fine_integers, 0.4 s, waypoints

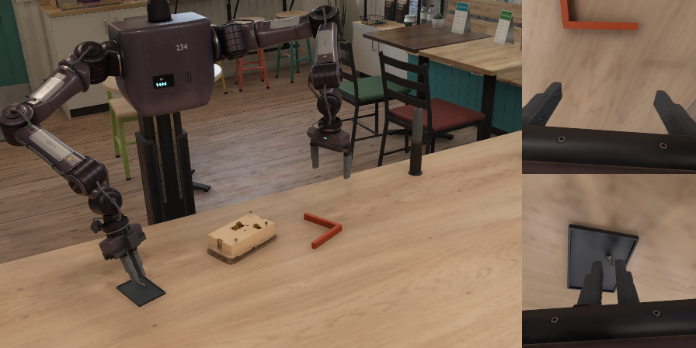R 548 -273 794, 28 19 -94, -56 83 0, 14. L 466 353 913, 0 1 -100, -94 -34 0, 109. Base. Camera 1919 -507 1662, -84 36 -41, 42 91 -5
54825,-27282,79432,-8140,26865,1453,1421,46599,35268,91268,-25652,17990,60,10879,0,0,0

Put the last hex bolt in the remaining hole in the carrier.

54861,-27171,78975,-9494,26477,1702,1420,46599,35259,91273,-25649,17989,79,10879,-6,19,2
